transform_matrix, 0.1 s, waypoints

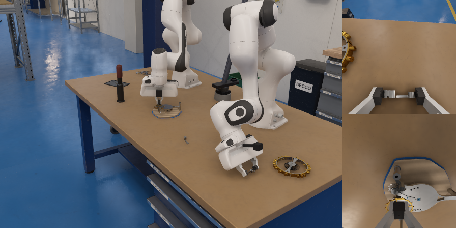R 436 -40 61, 0 0 -100, -84 54 0, 0. L 463 664 22, -6 70 -72, 100 9 0, 52. Camera 1313 1357 713, -52 -75 -40, -83 56 2
right matrix: -0.544 -0.839 0.002 0.436 -0.839 0.544 0.000 -0.040 -0.001 -0.001 -1.000 0.061; gripper: 0.000
left matrix: -0.058 0.996 -0.063 0.463 0.713 0.085 0.695 0.664 0.698 -0.004 -0.716 0.022; gripper: 0.052

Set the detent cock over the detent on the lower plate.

right matrix: -0.542 -0.840 -0.007 0.436 -0.840 0.542 0.001 -0.041 0.003 0.007 -1.000 0.061; gripper: 0.003
left matrix: -0.069 0.996 -0.052 0.463 0.849 0.086 0.522 0.657 0.524 -0.008 -0.852 0.025; gripper: 0.044
